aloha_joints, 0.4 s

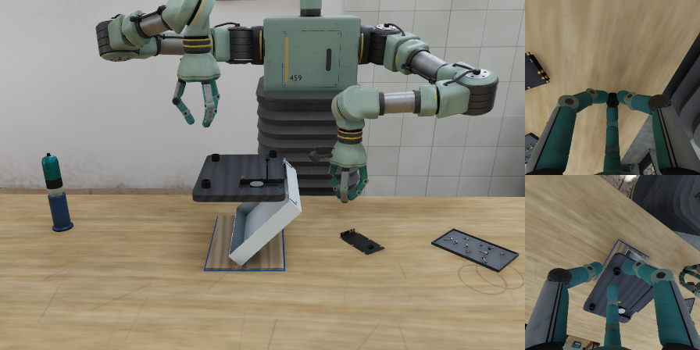R joints 98 54 -78 116 -126 131 105, 424 -270 260, -1 0 -100, 0 100 0, 34, tips 0 -25 146, 22 13 147, -22 13 147. L joints 78 27 -97 122 -138 103 -71, 374 79 43, -1 0 -100, -71 -71 1, 14, tips 0 16 144, 13 -8 144, -12 -7 144. Torso joints 322. Base. Camera 1416 -90 515, -93 -4 -37, -4 100 -1
[1.360, 0.477, -1.692, 2.128, -2.407, 1.796, -1.243, 0.10, 0.000, 0.016, 0.144, 0.013, -0.008, 0.144, -0.012, -0.007, 0.144, 1.705, 0.948, -1.361, 2.021, -2.193, 2.295, 1.837, 0.24, 0.000, -0.025, 0.146, 0.022, 0.013, 0.147, -0.022, 0.013, 0.147, 0.322, 0.000, 0.000, 0.000]

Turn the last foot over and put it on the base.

[1.377, 0.475, -1.682, 2.136, -2.391, 1.808, -1.243, 0.00, 0.000, 0.010, 0.142, 0.007, -0.004, 0.141, -0.005, -0.004, 0.141, 1.673, 0.960, -1.316, 2.018, -2.155, 2.264, 1.850, 0.24, 0.000, -0.025, 0.146, 0.022, 0.012, 0.147, -0.022, 0.013, 0.147, 0.322, 0.000, 0.000, 0.000]
